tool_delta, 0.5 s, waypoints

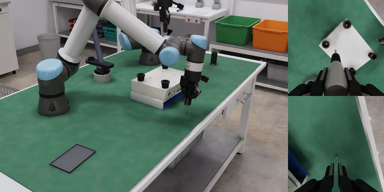R 208 636 1308, -11 99 -7, 52 0 -85, 8. L 105 359 1585, 0 100 0, 19 0 -98, 34. Camera 704, 0 43 90, 100 -1 0

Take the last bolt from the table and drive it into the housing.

R493500544499499501501 L500500499500500500490
